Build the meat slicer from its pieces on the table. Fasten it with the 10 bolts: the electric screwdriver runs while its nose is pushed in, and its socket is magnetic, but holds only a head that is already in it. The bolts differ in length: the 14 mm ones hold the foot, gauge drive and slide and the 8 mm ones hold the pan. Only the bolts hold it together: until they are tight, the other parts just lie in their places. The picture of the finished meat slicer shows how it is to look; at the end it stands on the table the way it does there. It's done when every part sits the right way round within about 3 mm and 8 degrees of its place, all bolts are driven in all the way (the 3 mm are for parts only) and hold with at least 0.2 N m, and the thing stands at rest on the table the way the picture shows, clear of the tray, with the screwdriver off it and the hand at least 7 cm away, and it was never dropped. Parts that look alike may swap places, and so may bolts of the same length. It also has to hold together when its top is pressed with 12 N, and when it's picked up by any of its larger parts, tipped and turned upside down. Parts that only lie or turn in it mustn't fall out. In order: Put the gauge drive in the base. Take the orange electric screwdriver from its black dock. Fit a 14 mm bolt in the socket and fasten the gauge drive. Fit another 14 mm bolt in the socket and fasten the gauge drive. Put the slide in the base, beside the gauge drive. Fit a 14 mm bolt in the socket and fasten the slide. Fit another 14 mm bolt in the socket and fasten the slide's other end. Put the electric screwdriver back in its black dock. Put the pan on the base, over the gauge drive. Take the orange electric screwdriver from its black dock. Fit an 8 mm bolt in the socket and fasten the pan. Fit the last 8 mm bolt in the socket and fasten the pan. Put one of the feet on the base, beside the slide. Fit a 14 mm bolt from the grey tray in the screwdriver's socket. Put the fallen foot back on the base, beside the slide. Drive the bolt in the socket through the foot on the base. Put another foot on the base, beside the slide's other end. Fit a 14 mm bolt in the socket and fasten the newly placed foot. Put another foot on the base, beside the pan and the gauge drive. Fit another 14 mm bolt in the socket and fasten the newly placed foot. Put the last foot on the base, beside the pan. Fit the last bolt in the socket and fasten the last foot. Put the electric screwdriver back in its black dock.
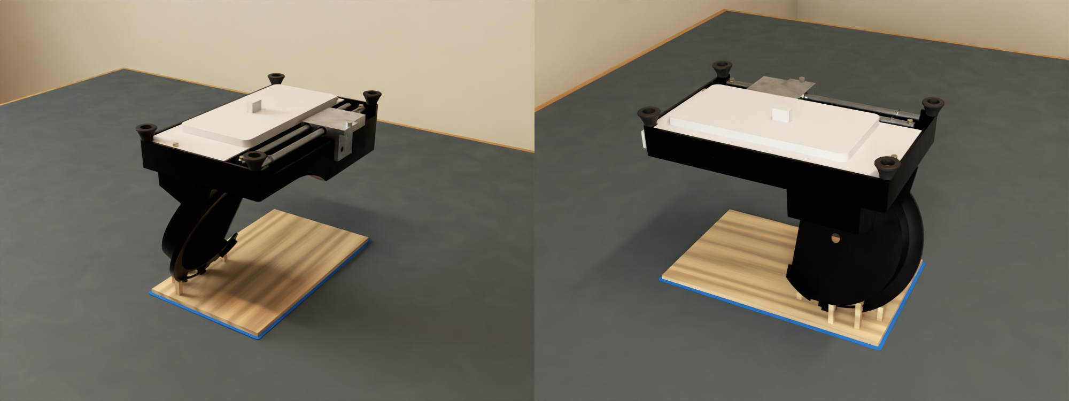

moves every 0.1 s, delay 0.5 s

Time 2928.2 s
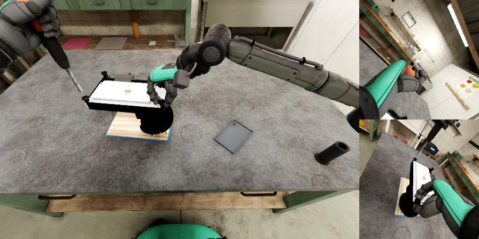C551 R488578330490599502412490546017t515532624i524563626m506565625r490541563l479540557e592547287 L441522343588489546547511412000t536436603i520463569m505465569r490467563l478468559e396586236

Li502491486r501488492
hold
hold
Lr500488491
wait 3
Ll501492492
Li501491486
hold
Rt499502499
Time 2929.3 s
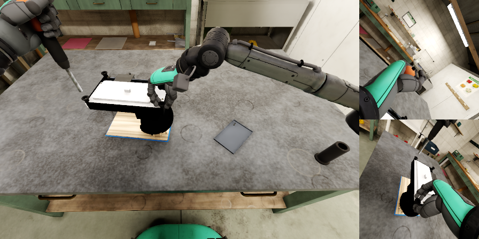C551 R488580330491600502412491546017t515532624i524563626m506565625r490541563l479540557e592547287 L441522343588489546547511412000t536436603i520463569m505465569r491467563l479467559e396586236

hold
Ll500493492
hold
hold
Rt501502500
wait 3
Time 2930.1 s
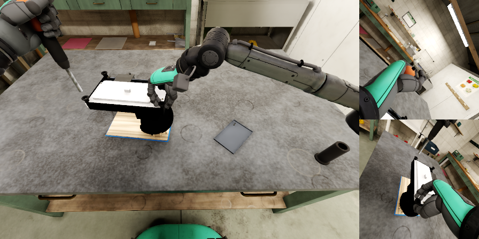C551 R488580330491600502412491546017t515532624i524563626m506565625r490541563l479540557e592547287 L441522343588489546547511412000t536436603i520463569m505465569r491467563l479467559e396586236

Ll500493492
hold
hold
hold
hold
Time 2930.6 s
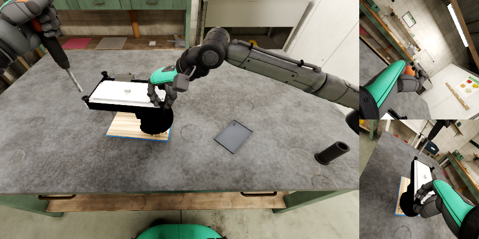C551 R488580330491600502412491546017t515532624i524563626m506565625r490541563l479540557e592547287 L441522343588489546547511412000t536436603i520463569m505465569r491467563l478467559e396586236

hold
R501500499501501500500
hold
R500501499501500499500 Lr499489491
hold
R500501500
hold
Rt500501500m500499500
Rt500499500i500501500m500501500 Lr500488492
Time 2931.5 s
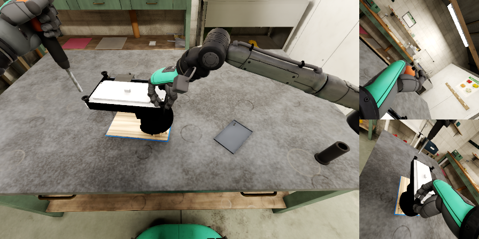C551 R488580330491600503412490547017t515532624i524563626m506565625r490541563l479540557e592547287 L441522343588489546547511412000t536436603i520463569m505465569r491467563l478468559e396586236

hold
Rt500498500i500502500m500502500
Rt500497500i500503500m500503500
Rt500494500i500506500m500505500r500500501l500500501
Ri500504500m500503500r500500502
Rt500496500l500500502
Rr500500502
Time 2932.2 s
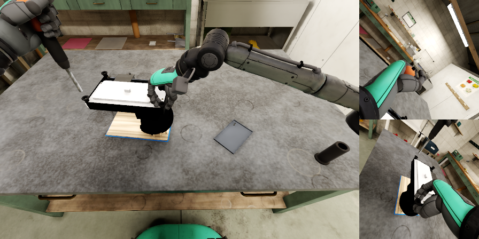C551 R488581330492600504412491546019t515531624i524564626m506566625r490541563l479540557e592547287 L441522343588489546547511412000t536436603i520463569m505465569r490468562l478468559e396586236

Ll500493491
R500497499l500499501
R500494499
R501487499 Lr501488493
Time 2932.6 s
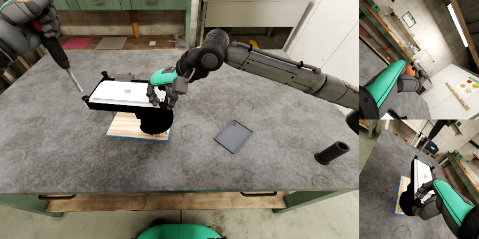C551 R488581330492600504412491546030t515525624i524570626m506570625r490541564l479540558e592547287 L441522343588489546547511412000t536436603i520463569m505465569r490468562l478468559e396586236

R502480499
R502479499
R501482499
R501489499
hold
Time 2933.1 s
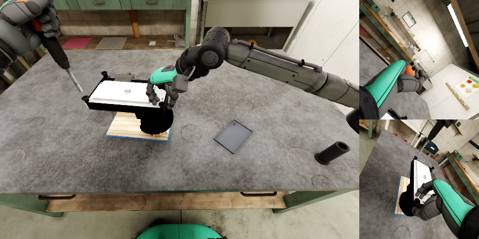C551 R488579330492600504412491546031t515524624i524570626m506570625r490541566l479539560e592547287 L441522343588489546547511412000t536436603i520463569m505465569r491468562l478468559e396586236

hold
hold
Lr500488493
hold
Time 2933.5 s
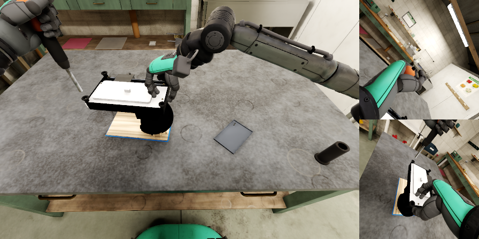C551 R489571330492600504412491546031t515524624i524570626m506570625r490541566l479539560e592544287 L441522343588489546547511412000t536436603i520463569m505465569r491468562l478468559e396586236

Lm501491491
hold
hold
hold
Lm500491492
hold
Lm499491492
hold
hold
hold
Lr499488492
hold
hold
hold
Lr500488491
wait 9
Lr501488491l501492492
hold
hold
hold
hold
Lr500488492
Ll500493491
hold
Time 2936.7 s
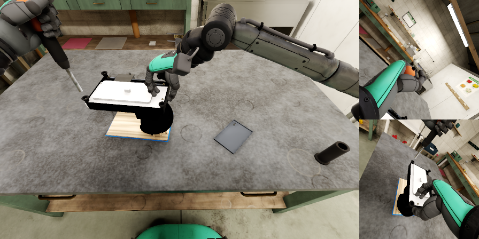C551 R489571330492600504412491546031t515524624i524570626m506570625r490541566l479539560e592543288 L441522343588489546547511412000t536436603i520463569m505465569r491468563l479467559e396586236

hold
hold
Lr500488493l500493492
hold
hold
hold
hold
hold
hold
Lr499488493
hold
hold
hold
Lr500488492
hold
hold
hold
hold
Lr500488491
hold
Ll500493491
Lm500491492
hold
hold
hold
Lr501488491
hold
hold
hold
hold
hold
hold
hold
hold
Lr500488491
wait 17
Ll501492492
hold
Lr499488491
hold
Ll500493492
Lr500488492
hold
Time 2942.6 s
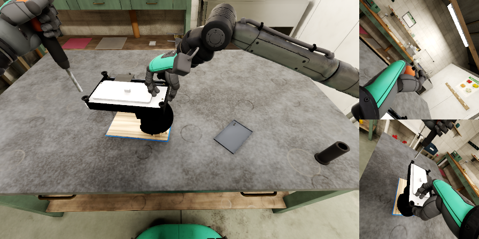C551 R489571330492600504412491546031t515524624i524570626m506570625r490541566l479539560e592543288 L441522343588489546547511412000t536436603i520463569m506465569r491468563l478467559e396586236

hold
hold
hold
Ll500493492
Lr500488493
hold
hold
Lm500491491
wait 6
Ll500493491
Lr500488491
hold
Lm500491492
hold
hold
hold
hold
hold
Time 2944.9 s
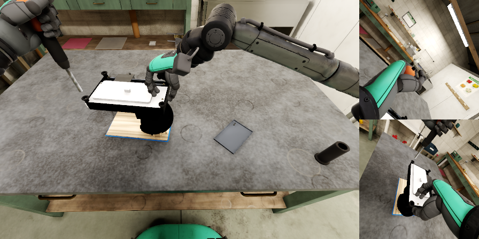C551 R489571330492600504412491546031t515524624i524570626m506570625r490541566l479539560e592543288 L441522343588489546547511412000t536436603i520463569m506465568r491468563l478468559e396586236

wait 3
Lr501488491
hold
Rt500499500i500502500
Rt500491502i499511502m499491494 Lm499491492
Rt500479502i497521502m499478478
Rt500473500i494526500m500478463 Li501491485r500488492
Rt500474497i493523497m500485460
Rt500483497i494515496m500497475
Rm501498490
Rm501499495
Lm500491492r500488493
Rm500500498
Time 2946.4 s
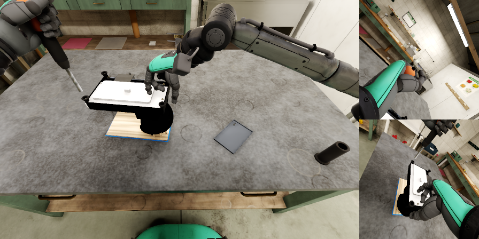C551 R489571330492600504412491546050t515505626i521591628m505548602r490541566l479539560e592543288 L441522343588489546547511412000t536436603i520463569m505465569r491468562l478468559e396586236

hold
hold
hold
hold
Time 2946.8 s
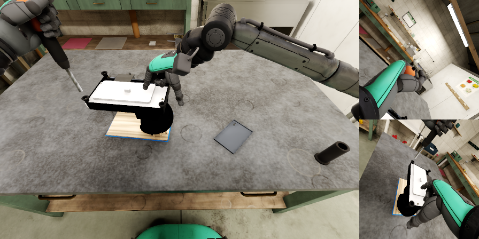C551 R489571330492600504412491546071t515488623i515606624m506543577r490541566l479539560e592543288 L441522343588489546547511412000t536436603i520464569m505465569r491468562l478468559e396586236

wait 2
Lr499488493
Ll501492492
hold
Li501491486r500488492
R500498499t500507501i500497501 L501499498
R500495499t500509501i500495501 L503501493500502501500
R500490499t500508501i500496501 L506503485501505501500m500491492l500493492
R501485500500501500500t500506501i500494501 L511506474501508502500
R504483501500503500500t500506500i500493500e502489500 L515509465501511503500
R511492502500508500500t500504500i500494500 L517511459502513503500
R520504504499513500500t500504500i500495500 L519512457503514503500
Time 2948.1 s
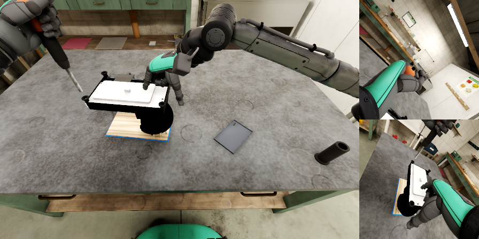C551 R489570330492600504412491546070t515490623i515605624m506543575r490541566l479539560e592543288 L441522343588489546547511412000t536436603i520463569m505465569r490467563l478467559e396586236

R528518507498519500500t500504497i500494497 L522513457503515503500
R535527510498523500500t500505495i500494496 L524514459503515504500
R538532510498525499500t500505493i500494493 L525518463505515507500
R538532510498526499500t500503494i500495492 L526523468508515509500
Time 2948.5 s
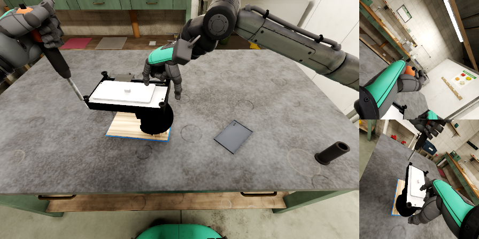C551 R489565330492600504413491548055t515500625i515596625m506543575r490541566l479539560e592541288 L445525333593490536537513408000t536436603i520463569m505465569r490467563l478467559e395587227

R537532509499526499500t500505491i500496492 L528527472510515511500r501488491l500493491
R537532508499526499500t500505491i500496492 L529530476511515512500
R537533508498526499500t500505492i500496493e511507488 L530531478511514513500
R536534510498526499500t501505495i501495495 L530532479511514513500i502491486
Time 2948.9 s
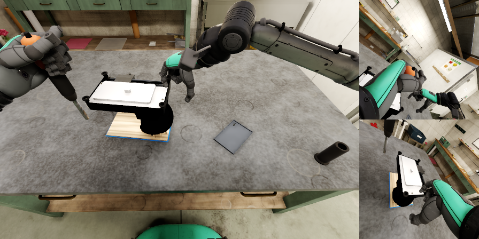C551 R501572333493600504428492569044t515506622i515588623m506543575r490541566l479539560e599542283 L454532314598493517518518403000t536436603i520463569m505465569r490467563l478467559e402592215

R536533511498526499500i501495498 L530532478512514513500
R536532510498526499500t501504499 L530531477512514513500
R537533509498526499500t500505500i500495500 L531531477512514513500
R537533509498525499500t500505500i500495500 L531531477512514513500
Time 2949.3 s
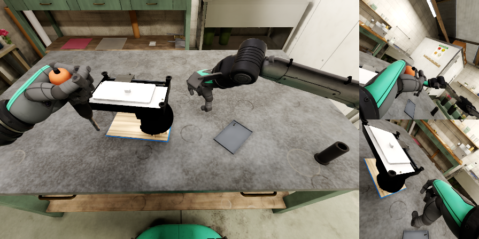C551 R517586337495600504460494592035t516513612i516581612m506543575r490541566l479539560e607547275 L466544301600506496495532405000t536436603i520463569m505465569r491467563l478468559e410596209

R537534510499525499500i500495500e498508497 L530531476512514514500
R536534510499526498500i501495500 L529531476512514514500i501491486
R535532509498525499500t501501500i501495500 L530531476512514513500
R533530507498522499500t501502500i501495500 L531531477512513513500
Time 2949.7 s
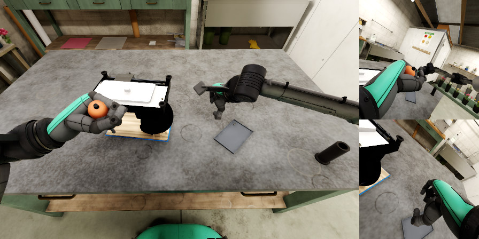C551 R533600341497600502499498600027t516518607i516575608m506543575r490541566l479539560e609550271 L479558290595525479470544415000t536436603i520463569m505465569r491467563l478468559e413596207

R526521506499517499500t500504500i500495500 L532531478512513513500
R516513504500511499500t500504500i500495500 L531531478512513513500r500489491e503505515
R508506502500506499500t500504500i500495500 L531531477512513513500
Rt501504500i501495500 L531531476513513513500
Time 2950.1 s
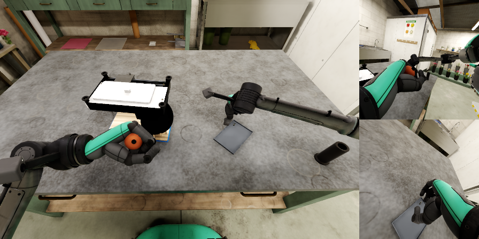C551 R551617346499600500541501591018t516523607i517568608m506543575r490541566l479539560e608556270 L493575278581548466442550435000t536436603i520463569m505465569r491467563l478468559e411596209

Rt501504500i501495500 L531531476513513513500
Rt500504500 L532530476512513513500
Rt500504500 L533530475513513512500
Rt500504500 L532530475513513512500e523510513
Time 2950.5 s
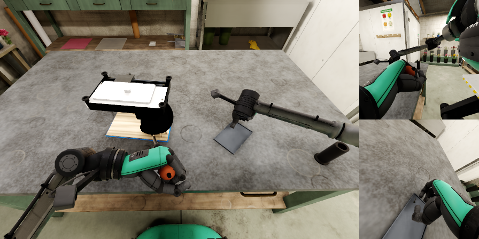C551 R561625348499600499559502581012t517526607i518563608m506543575r490541566l479539560e607559270 L504588269565565461425548454000t536436603i520463569m505465569r491467563l478468559e411597213

R500499500t500504500 L530529476512512512500
Rt500502499 L527526478511511511500
Rt500501498i500497498m500500499l500500499 L521519484509509508500
Rt500503497i500495497m500500497r500500497l501500498 L514512490507506505500
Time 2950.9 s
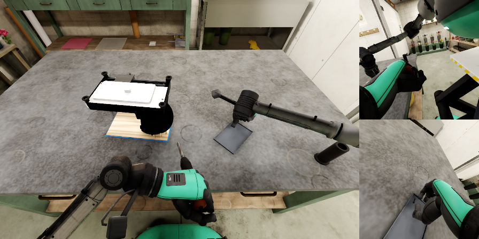C551 R561626348500600499561501579004t518531607i519557608m506543575r490541566l479539560e607559270 L517602259544581462410539478000t536436603i520463569m505465568r491467563l478468559e416600221

Rt501504497i501495497m500500497l501500497 L507505495
Rt500503499i500497499m500500497r500500497 L502501498
Rt500499502i499504502m500500502r500500502l500500502 L500499500501500500500
Rm500500502r500500502l500500502
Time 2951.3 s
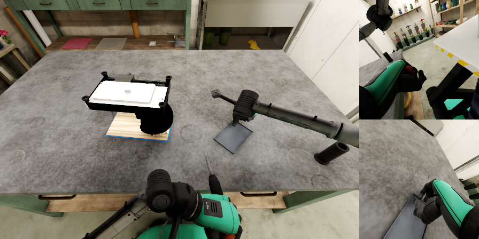C551 R561625348500600499561501579000t518536607i519557608m506543575r490541566l479539560e607559270 L529616249523593470403525502000t536436603i520463569m505465568r491467563l478468559e426603227

Rm500500502 L500498500502500500500
Rm500500501r500500502l500500501 Lr499489490
Rm500500501 L500499500
hold
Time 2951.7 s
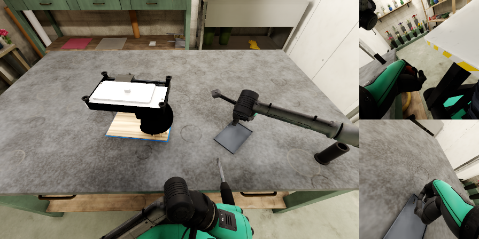C551 R561625348500600499561501579000t518539604i519552605m506543571r490541563l479539557e607559270 L533620246517595474402520508000t536436603i520463569m505465568r491467563l478468559e429604228

hold
Lr500488491
hold
Lr500488492
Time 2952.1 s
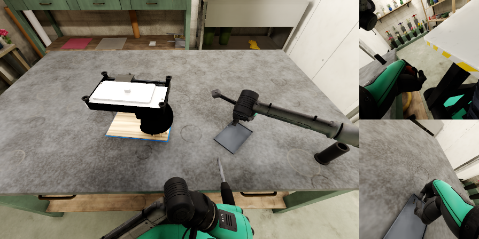C551 R561625348500600499561501579000t518537606i519556607m506543573r491541565l479539559e607559270 L533620246517595475402520509000t536436603i520463569m505465568r491468563l478468559e429604228

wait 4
Lr500488492
hold
hold
Li501491487
hold
Lr500488493l500492492
R499503501500501501500t500501500i500499500r500500499
R497507502t500504498i500497498m500500497r499500497l500501498
R495511502500502500500i500497499l501500497
R495514503500503500500i500497499m500500497r500500497l501500497
R497512502m500500497r500500497l501500497 Lr500488491
R499507501t500502500m500500497r500500497
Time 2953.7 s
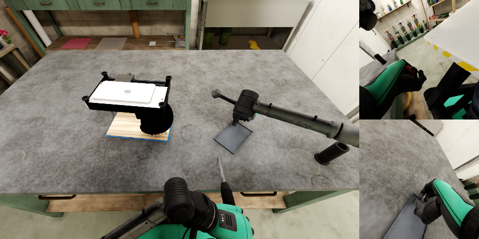C551 R561625348499600499561501579000t518537606i519557607m506543574r491541566l479539560e607559270 L533620246517595475402520509000t536436603i520463569m505465569r491467563l478467559e429604229

R500503500i500499500m500500497r500500497l500500498 Ll500493491
Ri500498500m500500497r500500497l500501498
Rm500500497r500501498
Rt500502499m500501498r500501498l500501499
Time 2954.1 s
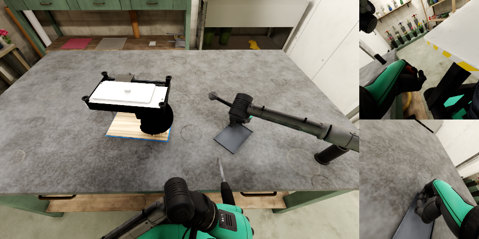C551 R559631349498600498563502577000t518540605i519554606m507543571r490540563l479539557e604561271 L533620246517595475402520509000t536436603i520463569m505465569r491467563l478467559e430604228

Ri500498499m500501498r500501499l500501499
Rt500503499r500501499l500501499
hold
hold
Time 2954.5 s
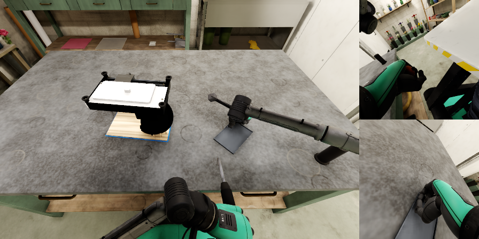C551 R559632349499600498563502577000t518541605i519553607m507543567r490540559l479540554e603562272 L533620246517595475402520509000t536436603i520463569m505465569r491467563l478467559e429604229

Li502491486
Ri501497499
Lr501489491
hold
R500500500
hold
R499501500
hold
R501501499
R502501498500499500500 Lr500489490
R503500497500494500500
R502500498500488500500 Li501491487
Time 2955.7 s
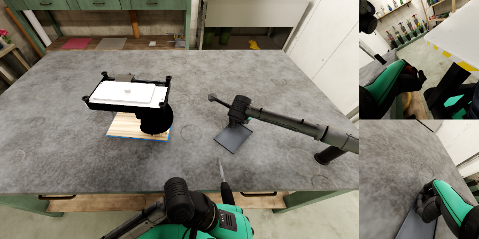C551 R559632349499600498563502577000t517541605i520553607m507544564r490542558l478541552e603562271 L533620246517595475402520509000t536436603i520463569m506465569r491467563l478467559e429604229

R502500498500486500500 Lr500488491
R503500498500485500500
R503500498500485500500 Lr500488492
R503500498500485500500
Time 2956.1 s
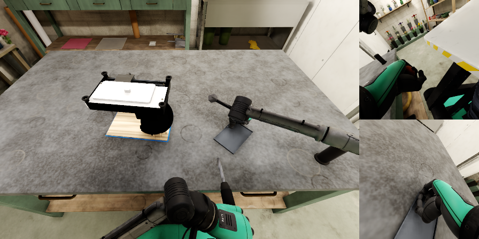C551 R560633349498600498562502578000t517541605i520552607m507544564r490542558l478541552e604562271 L533620246517595475402520509000t536436603i520463569m506465568r491468563l478468559e430604229

R502500498500485500500
R502500498500485501500
R503501499500485501500
R503501499500486500500
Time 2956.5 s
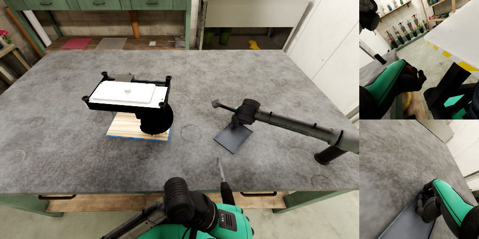C551 R561633348499600498544502590000t517541605i520552607m507544564r490542558l478541552e608560268 L533620246517595475402520509000t536436603i520463569m505465569r491468562l478468559e429604229

R502500499500492500500
hold
Lr499488492
hold
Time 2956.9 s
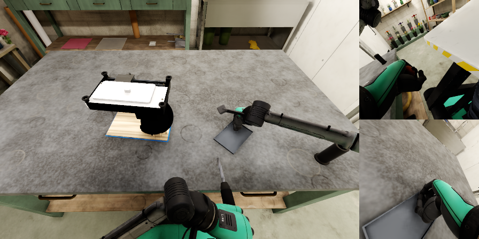C551 R562633347499600498523502597000t517541605i520552607m507544564r490542558l478541552e612558264 L533620246517595475402520509000t536436603i520463569m505465569r491468562l478467559e429604229

Lr500488493
hold
Re495533483
hold
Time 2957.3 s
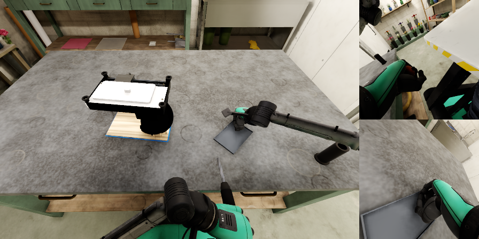C551 R562633347499600498513502599000t517541605i520552607m507544564r490542558l478541552e613557262 L533620246517595475402520509000t536436603i520463569m505465569r491468562l478467559e429604229

R503502498500500500500
Rt501503499
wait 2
Lr500488491
hold
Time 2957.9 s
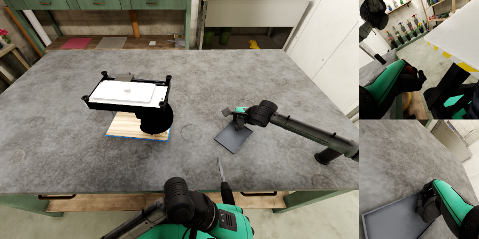C551 R562633347499600498513502599000t517541605i520552607m507544564r490542558l478541552e612564258 L533619246517595475402520509000t536436603i520463569m505465569r491467563l478467559e430604229

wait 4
Li501491486
hold
hold
hold
R500500500
R500497500
R500493500
R500485500500498500500i500497498
R501477500500494499500i500498499
R500468500500485499500i500497499m500500501
R500462500500476500500i500498499
